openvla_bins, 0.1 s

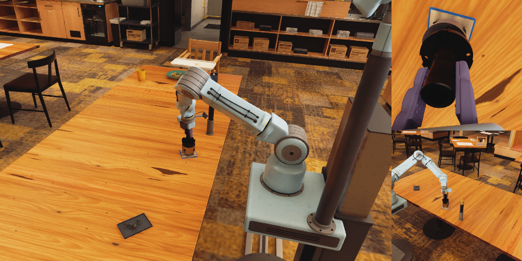R -28 21 1482, 10 81 58, 60 42 -68, 29. Base. Camera 881, 4 -87 -49

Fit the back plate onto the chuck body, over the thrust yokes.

128 129 127 130 115 121 0 128 128 128
